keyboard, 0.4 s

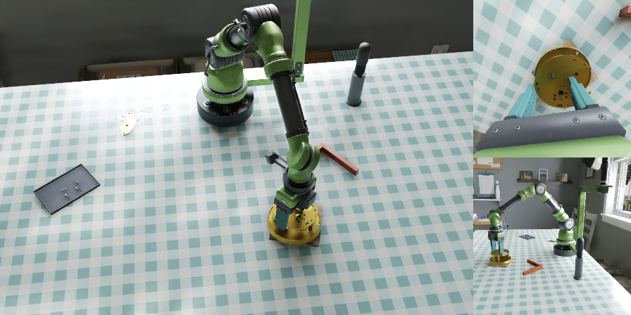R 125 1141 791, -5 100 2, 64 2 76, 64. Camera 1974, 0 76 65, 100 0 0

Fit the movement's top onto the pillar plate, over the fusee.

> f2 x10
